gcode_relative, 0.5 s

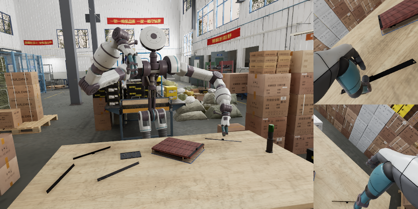R 619 -386 605, 0 0 -100, 100 0 0, 119, tips 21 -13 152, 30 130 154, 6 130 155. L 532 410 40, 8 -7 -99, -80 60 -10, 9, tips 24 -38 134, 26 -79 135, 8 -54 93. Base. Camera 1761 -704 630, -91 38 -19, 39 92 -3

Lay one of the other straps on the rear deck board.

T2 G91 G1 X0.7 Y-0.4 Z-26.1 A-0.4 B0.3 C0.0 S8.5
